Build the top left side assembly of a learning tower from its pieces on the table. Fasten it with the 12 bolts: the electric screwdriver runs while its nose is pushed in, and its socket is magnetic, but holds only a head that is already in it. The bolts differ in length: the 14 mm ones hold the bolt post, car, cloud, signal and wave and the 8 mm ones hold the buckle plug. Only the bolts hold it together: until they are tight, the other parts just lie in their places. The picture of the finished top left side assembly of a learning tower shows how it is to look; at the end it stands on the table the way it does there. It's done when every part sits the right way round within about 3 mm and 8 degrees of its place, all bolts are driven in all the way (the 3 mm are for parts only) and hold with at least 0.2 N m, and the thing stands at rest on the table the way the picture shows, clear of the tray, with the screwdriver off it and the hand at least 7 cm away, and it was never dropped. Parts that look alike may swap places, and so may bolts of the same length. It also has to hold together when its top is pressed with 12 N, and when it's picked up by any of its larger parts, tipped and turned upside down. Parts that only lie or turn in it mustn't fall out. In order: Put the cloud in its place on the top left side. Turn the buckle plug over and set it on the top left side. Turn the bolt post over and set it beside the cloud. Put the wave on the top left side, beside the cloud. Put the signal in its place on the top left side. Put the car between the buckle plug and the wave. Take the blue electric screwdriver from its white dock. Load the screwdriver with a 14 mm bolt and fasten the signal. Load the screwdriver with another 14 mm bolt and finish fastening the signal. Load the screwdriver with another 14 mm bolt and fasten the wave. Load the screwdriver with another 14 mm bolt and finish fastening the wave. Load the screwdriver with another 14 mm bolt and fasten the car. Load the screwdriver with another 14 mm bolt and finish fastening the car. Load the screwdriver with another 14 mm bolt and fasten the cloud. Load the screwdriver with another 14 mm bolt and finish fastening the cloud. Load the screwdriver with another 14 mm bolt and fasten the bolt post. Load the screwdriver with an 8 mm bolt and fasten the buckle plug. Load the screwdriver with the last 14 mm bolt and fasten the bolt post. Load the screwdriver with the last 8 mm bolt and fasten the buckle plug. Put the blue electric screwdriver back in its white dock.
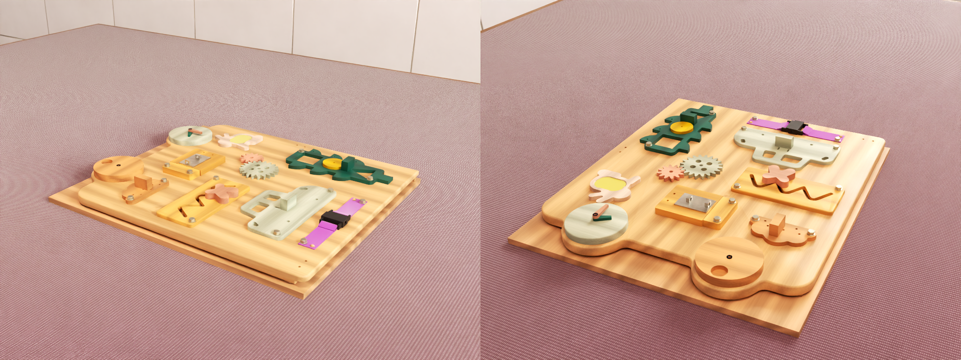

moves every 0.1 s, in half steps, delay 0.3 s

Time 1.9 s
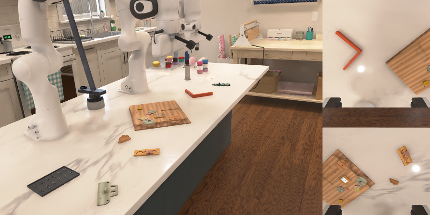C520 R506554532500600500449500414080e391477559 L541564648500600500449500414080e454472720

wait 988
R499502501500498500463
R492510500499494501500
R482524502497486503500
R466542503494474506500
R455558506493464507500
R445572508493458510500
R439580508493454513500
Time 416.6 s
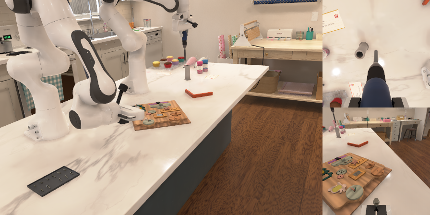C520 R469599538567516573574500432002e390484531 L536556756501600501433501426034e417485743

L472496394
L473498396
L472498397
L473498396
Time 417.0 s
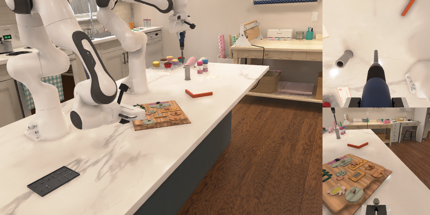C520 R470599538567515573573500432002e390485531 L530556734501600501433501426034e411489744

L473498396
L472498394
L472498394
L472498394
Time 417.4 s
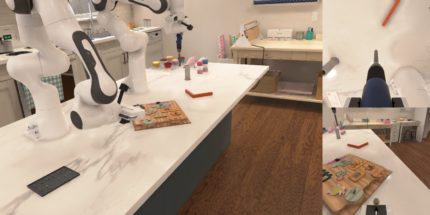C520 R470599539567515573574500432002e390485531 L524555712501600501433501426034e409491746

L473496396
L472496394
L472496394
L472496394
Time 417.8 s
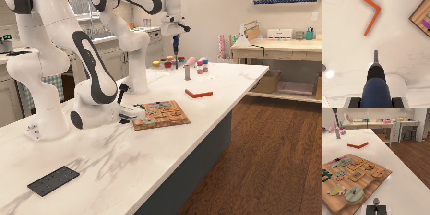C520 R470599539567515573574500432002e390485531 L518555690501600501433501426034e413489747

L472496394
L472498394
L472498394
L470498393
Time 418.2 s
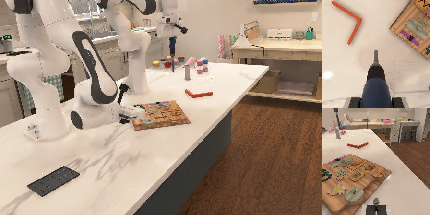C520 R470599539567515573574500432002e390485531 L512554668501600501433501426034e421483744

L472498394
L472498394
L472500394
L472498394
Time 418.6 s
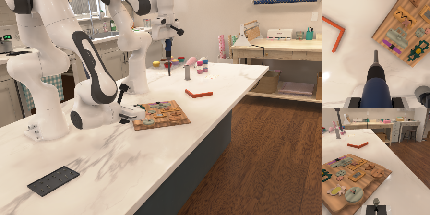C520 R470599539567515573573500432002e390485531 L506554646501600501433501426034e430477736

L472498394
L472496394
L472498394
L470498393
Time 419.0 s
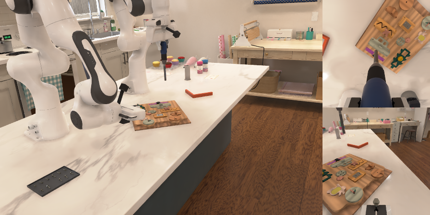C520 R470599539567515573573500432002e390485531 L499554624501600501433501426034e441473724

L470500393
L470500393
L472500394
L472500394
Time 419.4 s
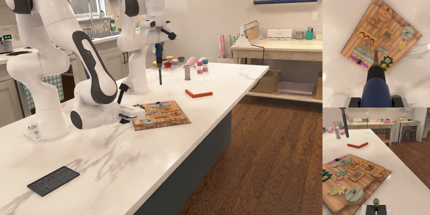C520 R470599539567515573573500432002e390485531 L493553602500600501433501426034e452473711

L472498394
L472498394
L473498396
L472500400
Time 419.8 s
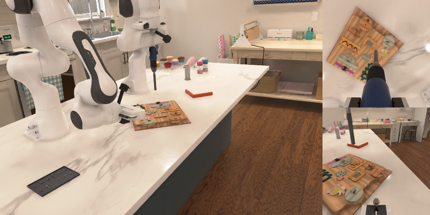C520 R470599539567515573573500432002e390485531 L487553580500600501432501426034e465477695

L473500410
L475498428
L481498448
L487498470
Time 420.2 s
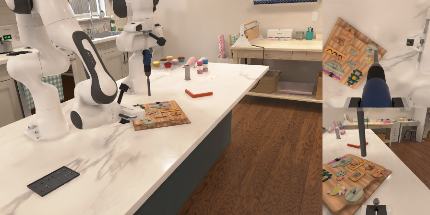C520 R470599539567515573573500432002e390485531 L481553558500600501432500426034e473487677

L491500486
hold
hold
hold
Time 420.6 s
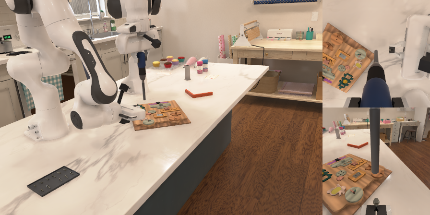C520 R470599539567515573574500432002e390485531 L477553546500600500432500426034e474496666

hold
R500500500
L500498500
hold
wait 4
